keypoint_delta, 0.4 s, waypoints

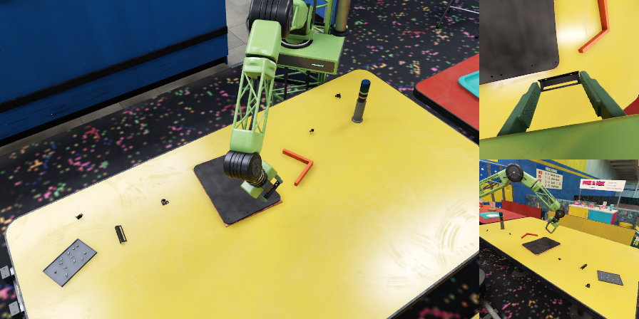R 77 1110 880, 39 87 30, 66 -49 57, 73. Base. Camera 1971, -2 73 68, 100 3 0

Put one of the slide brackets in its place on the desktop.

R478496529555481448533491446 B500500500
